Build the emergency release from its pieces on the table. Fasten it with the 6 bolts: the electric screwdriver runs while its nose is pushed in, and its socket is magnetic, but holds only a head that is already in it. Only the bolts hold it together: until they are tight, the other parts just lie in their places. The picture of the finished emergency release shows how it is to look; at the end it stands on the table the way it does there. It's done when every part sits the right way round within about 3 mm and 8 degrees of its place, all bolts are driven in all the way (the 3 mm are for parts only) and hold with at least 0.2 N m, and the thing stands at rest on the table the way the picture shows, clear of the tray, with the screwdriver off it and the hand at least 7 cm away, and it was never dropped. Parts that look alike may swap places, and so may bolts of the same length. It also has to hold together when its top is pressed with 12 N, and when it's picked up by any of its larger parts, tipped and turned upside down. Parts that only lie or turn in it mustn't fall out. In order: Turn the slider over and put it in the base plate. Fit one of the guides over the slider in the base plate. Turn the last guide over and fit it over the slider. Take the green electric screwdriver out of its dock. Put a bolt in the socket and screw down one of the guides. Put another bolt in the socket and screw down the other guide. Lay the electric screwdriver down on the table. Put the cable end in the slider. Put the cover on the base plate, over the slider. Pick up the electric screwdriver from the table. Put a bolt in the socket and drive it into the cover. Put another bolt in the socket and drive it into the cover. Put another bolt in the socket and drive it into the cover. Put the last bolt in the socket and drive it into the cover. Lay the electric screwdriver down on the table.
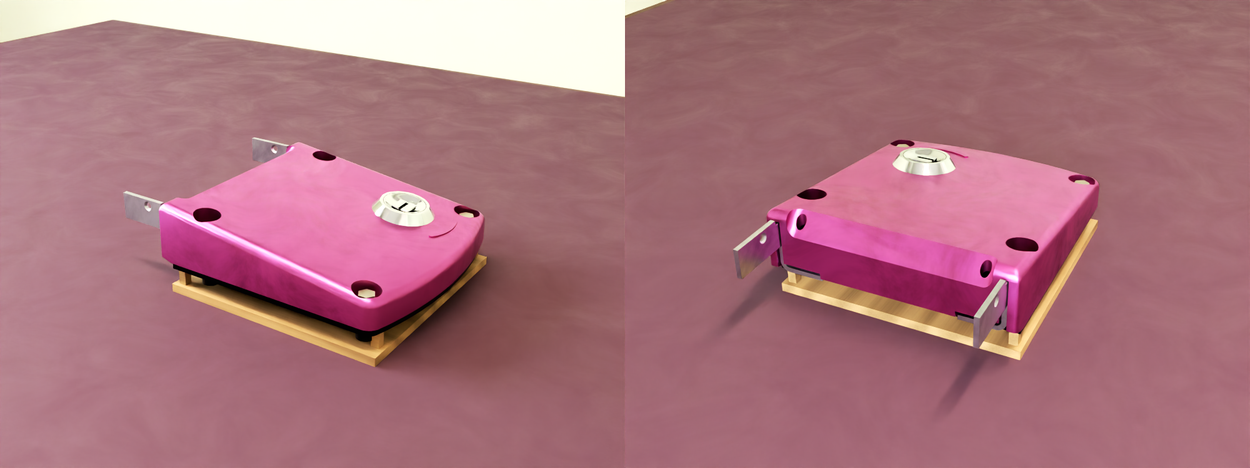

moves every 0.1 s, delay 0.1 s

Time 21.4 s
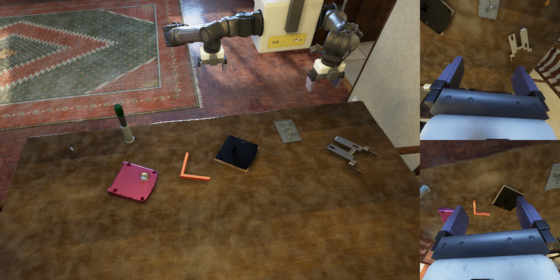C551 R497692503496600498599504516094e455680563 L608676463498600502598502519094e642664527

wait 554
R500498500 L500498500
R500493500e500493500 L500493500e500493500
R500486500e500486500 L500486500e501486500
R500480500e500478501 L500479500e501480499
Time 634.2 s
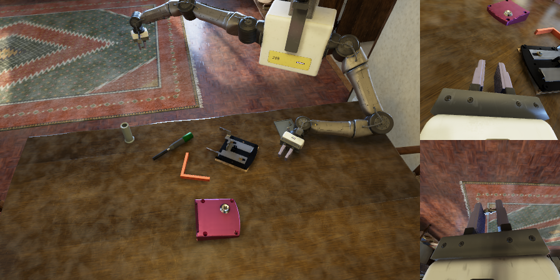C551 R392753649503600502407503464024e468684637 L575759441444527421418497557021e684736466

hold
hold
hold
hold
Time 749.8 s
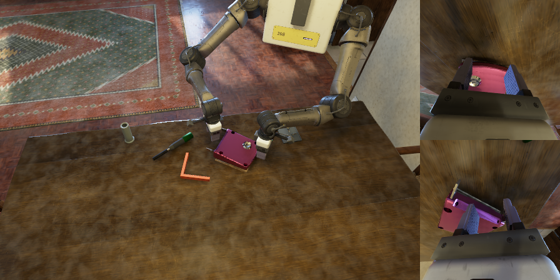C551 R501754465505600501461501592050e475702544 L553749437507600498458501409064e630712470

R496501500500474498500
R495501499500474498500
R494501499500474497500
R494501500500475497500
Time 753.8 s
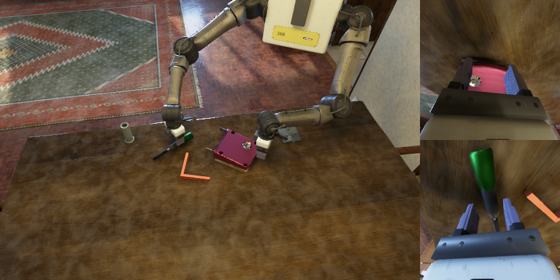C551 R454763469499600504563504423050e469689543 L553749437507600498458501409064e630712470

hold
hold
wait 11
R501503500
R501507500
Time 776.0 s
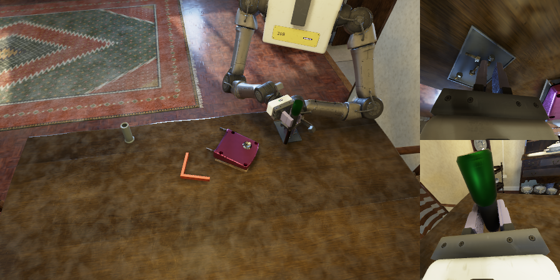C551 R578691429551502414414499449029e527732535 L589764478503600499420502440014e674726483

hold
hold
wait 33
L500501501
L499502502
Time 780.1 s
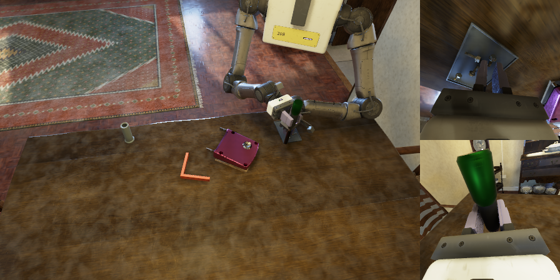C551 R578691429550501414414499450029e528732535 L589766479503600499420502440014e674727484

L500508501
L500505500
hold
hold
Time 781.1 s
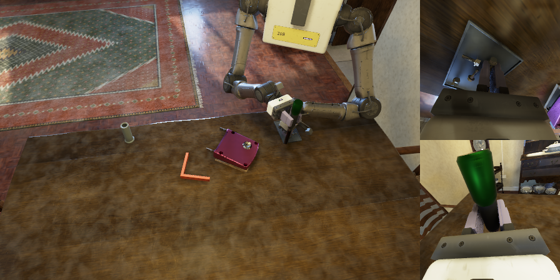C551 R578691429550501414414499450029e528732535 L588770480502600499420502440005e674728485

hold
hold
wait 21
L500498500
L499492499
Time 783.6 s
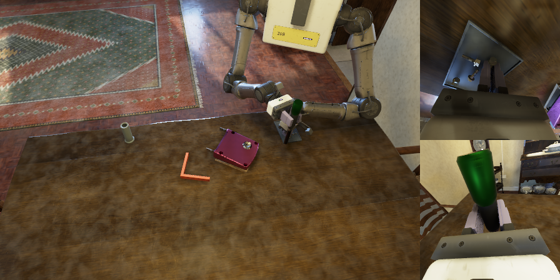C551 R578691429550501414414499450029e528732535 L588769480502600499420502440004e674727485

R501500500499500500500 L499485497498501500500
L497480492494504500500
R500501500 L495477487489508500500
R500501500 L493477479484512500500
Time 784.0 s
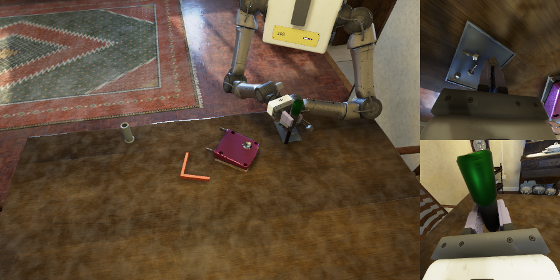C551 R579691429550501414414498450029e528732535 L588763478502600494418498444004e673726483

R500502500 L491480473480515500500
L492483471478515500500
R500502500 L491484472478515500500
L491486473478516500500
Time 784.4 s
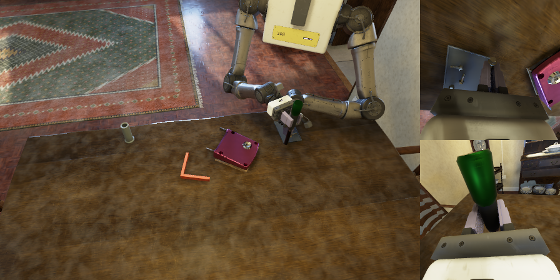C551 R579692429550501414414498450029e528733536 L584755469498594465408485464004e671720476

R500502499 L491488472477517500500
R500502500 L491489472477516501500
L491490472478515501500
R500501500 L490490473478516500500
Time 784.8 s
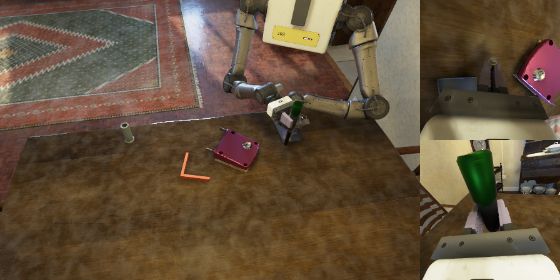C551 R579693429550501414414498450029e528733536 L580750459486578439403477493004e671714470

L490491473478516500500
R500501500 L490492473478516501500
R500501500 L489493474478516501500
R500501500 L489495475478516500500
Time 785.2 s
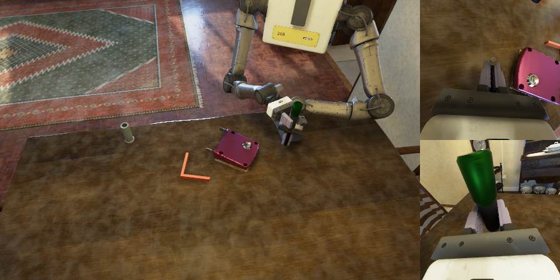C551 R579694429550501414414498450029e528733536 L576747448467552421406480526004e674709466

R500501500 L490497474477516500500
R500501500 L491499475478516501500
R500502499 L492500478481515501500
R500504499499499500500 L494499484486511500500
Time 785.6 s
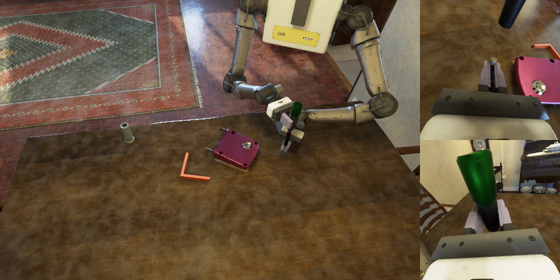C551 R579694429550501414414498450029e528733537 L573747440451529418413490549004e675707465

R500506499 L496497489490507500500
R500510500500500500500 L498496494
R500514500
R500512500 L500499500500500500500
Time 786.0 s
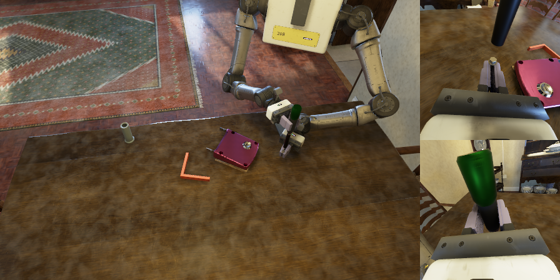C551 R579698429551500414414498449029e527734538 L571746436443519420418497557004e676706465

R499506500
R500502500
hold
hold
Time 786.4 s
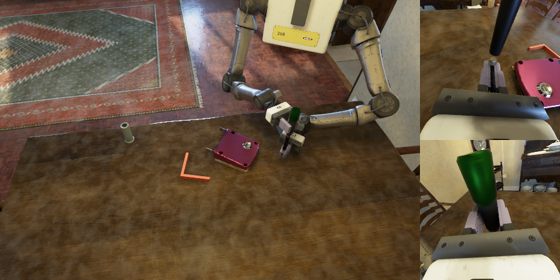C551 R579701429551500414414498449029e527734539 L571746436443519420418497557004e676706465

R500499500
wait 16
L500498500
L501494499
L501491499
L501491499
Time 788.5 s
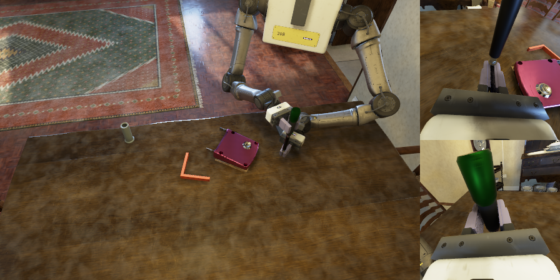C551 R579701429551500414414498449029e527734539 L572744436443519420418497557004e676705464

L500494500
L500495499
L500495499
L500495499
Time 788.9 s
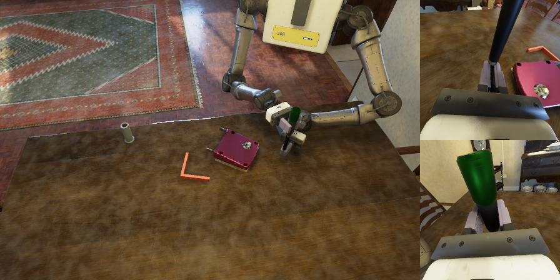C551 R579700429551500414414498449029e527734539 L572742436443520420418497557004e677704464

L499495499499500501500
hold
L500496500
hold
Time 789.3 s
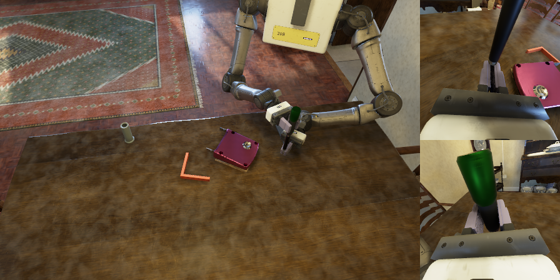C551 R579700429551500414414498449029e527734539 L572741436443519420418497557004e677704464

L500496501
L500495500
hold
hold
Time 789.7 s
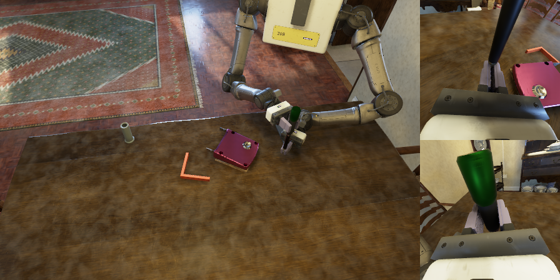C551 R579700429551500414414498449029e527734539 L572740436443519420418497557004e677703463

hold
hold
hold
hold
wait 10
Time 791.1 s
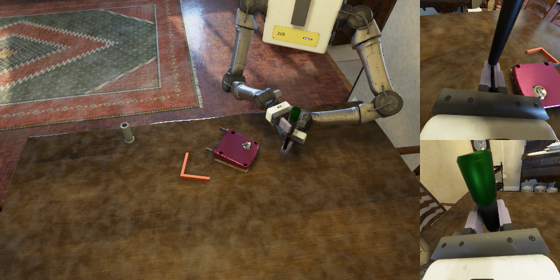C551 R579700429551500414414498449029e527734539 L572740436443519420418497557004e678703463

hold
hold
hold
hold
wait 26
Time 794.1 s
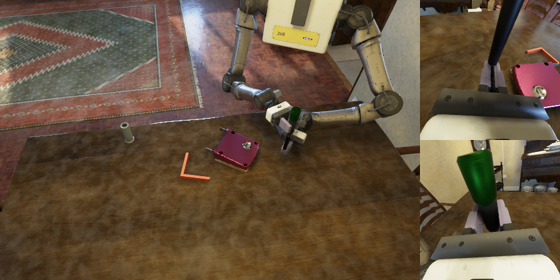C551 R579700429551500414414499449029e527734539 L572740436443519420418497557004e678703463

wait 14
L500499500500500500518
hold
hold
hold
hold
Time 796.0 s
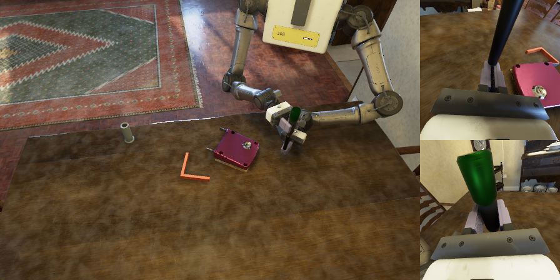C551 R579700429551500414414498449029e527734539 L572740436443519420418497557004e678703463

hold
hold
hold
L501501501
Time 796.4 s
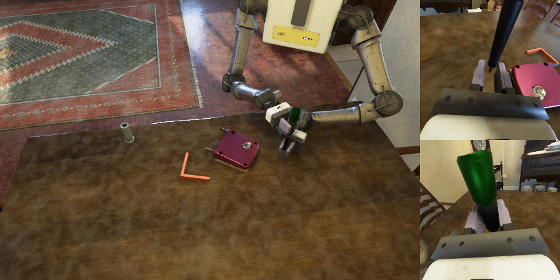C551 R579701429551501414414498449029e527734539 L572740436443519420418497557022e678703463

R499498499 L502501501
R497497498 L504501504
R493496497 L506500509
R488498502 L509502515503501496492e508495499
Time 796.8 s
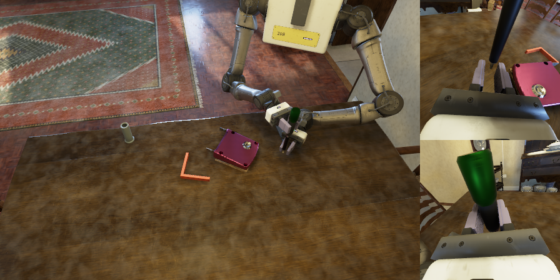C551 R577700428551500414414498449029e525734539 L573740438443519420418497557022e679704464

R482503513 L512506520507503491500
R477509525 L512508522511504487500
R475514535 L512511524514505483500
R474518540e470507543 L511512525516506480500
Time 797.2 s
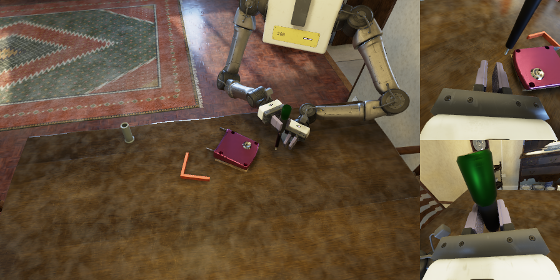C551 R570702436551501414414498449029e520735544 L578742446444536425420501560014e682700463

R473518540 L512513526517507479500
R475518538 L513513527518507478500
R478518533 L513512527518506478500
R483518525 L514511526517506478500
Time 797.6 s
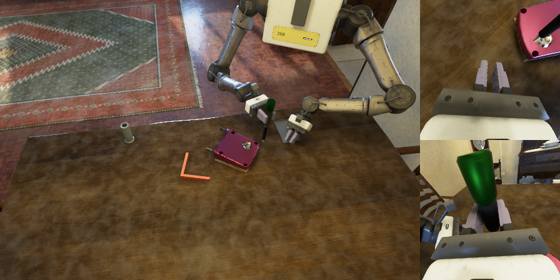C551 R560710452551501414414498449029e508737562 L584747457454568443428509569014e683692459

R488517515 L514511526518507478500
R494513507 L515511526518507478500
R497508503 L515511525518506478500
L514511526518506478500
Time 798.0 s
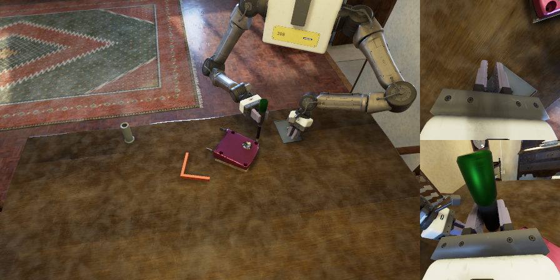C551 R555717458551500414414498449029e501736572 L590751467474590466439512578014e678685454

R499501500 L514511528518507478500
L514509528518507478500
L515509527517506478500
L514510524516505480500
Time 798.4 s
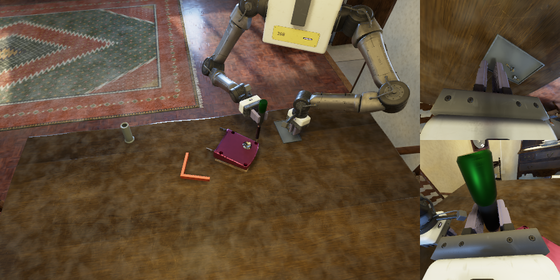C551 R555717458551500414414498449029e500736573 L596755479502600491450509586014e669682452

L513512522515505482500
L510513517511504486500
L506514510506503492500
L503512504503501497500
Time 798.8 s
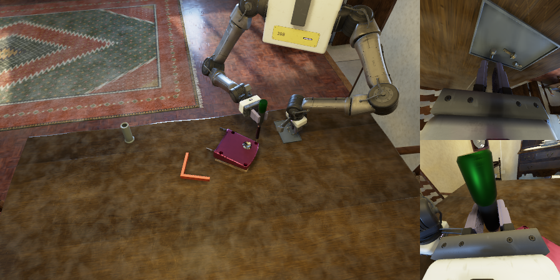C551 R555717458551500414414498449029e501736573 L601760487525596508457504590014e661685451

L501508501
L500504500
hold
hold
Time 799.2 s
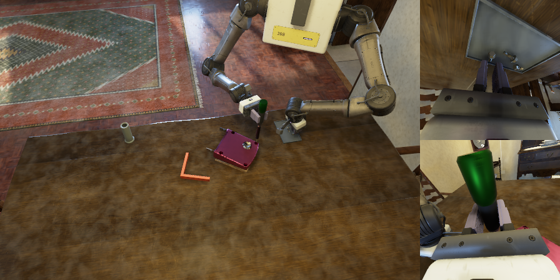C551 R555717458551500414414498449029e500736573 L602763487527596510457503590014e660687452

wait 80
R500500500 L501502500
R501501500 L504504501
R501502501 L505507501500500499500
R501503501 L504510501
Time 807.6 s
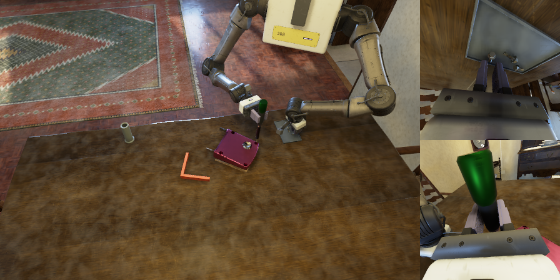C551 R555718458551500414414498449029e501736573 L602764487526596509457503590014e661687452

R500504500 L502510501
R500505499 L501508500
R500506499 L500504499
R499507500
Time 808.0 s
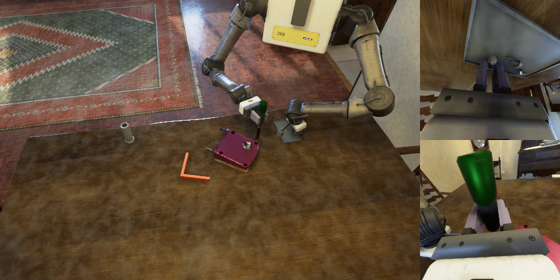C551 R556720458551500414414498449029e500736574 L604768488527596509458503590014e661690453

R499507500
R500506499 L500500500500500500493
L500500500
hold
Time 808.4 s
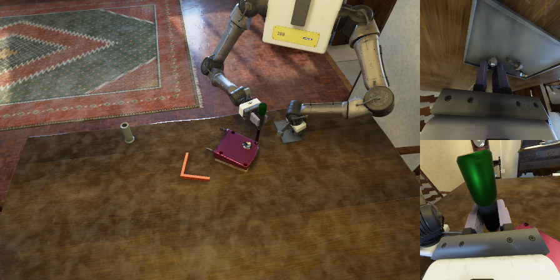C551 R555722458551500414414498449029e500735574 L603768488527596509458503590014e661690453

hold
hold
hold
hold
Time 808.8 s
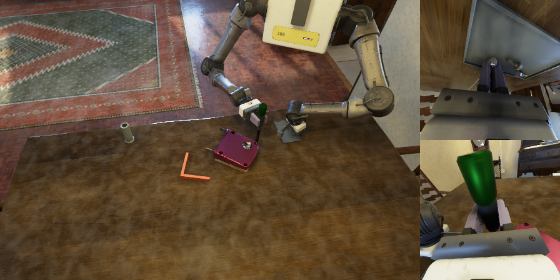C551 R555723458551500414414498449029e500735574 L603768488527596509458503591005e661690453

L499499500500500501500
L499498499499499502500
L496498497497499507500e506495499
L493498495494500512500
L490499492492500517500
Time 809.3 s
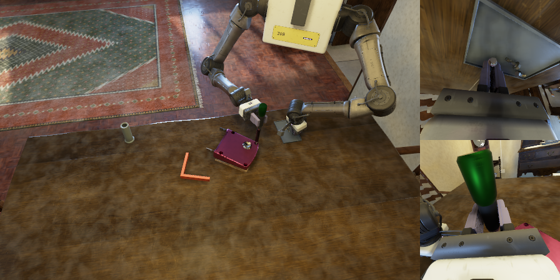C551 R555723458551500414414498449029e500735574 L602767487521598507457503590005e662689453

L490501492492500518500
L493502494494500514500
L497502497497500507504
hold
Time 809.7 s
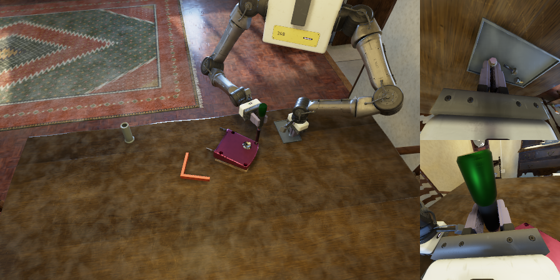C551 R555723458551500414414498449029e500735574 L599768485500600497456502590005e669689454

L500501500
hold
hold
L499501500
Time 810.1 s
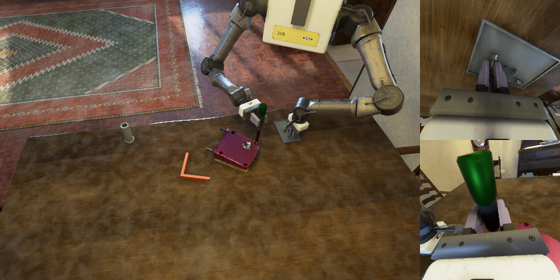C551 R555723458551500414414498449029e500735574 L599768485499600497456502590009e670689454

L499502499
L498503499
L499503500500500500491
L499502500
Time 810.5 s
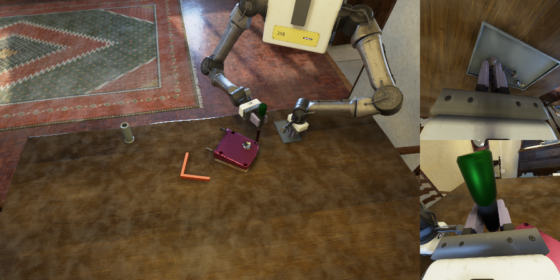C551 R555723458551500414414498449029e500735574 L599769485499600497456502590009e669690454

hold
hold
hold
hold
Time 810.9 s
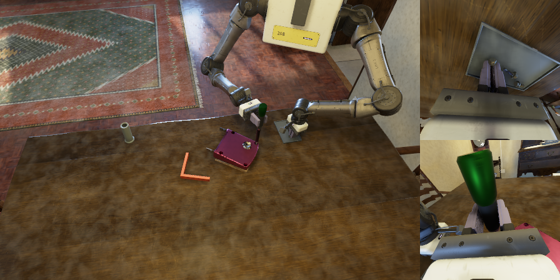C551 R555723458551500414414498449029e500735574 L599769484499600497456502590004e669690454

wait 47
R500500500
R500502500
R499503500
R499503500
hold
R500501500
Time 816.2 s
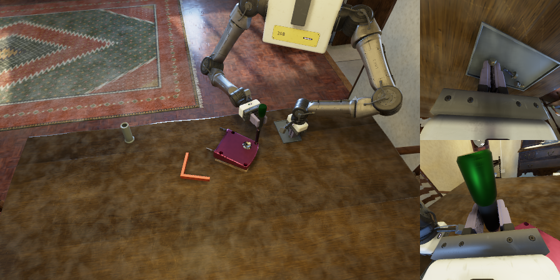C551 R555724458551500414414498449029e499735574 L599769484499600497456502590004e669690454

R500501500
hold
hold
hold
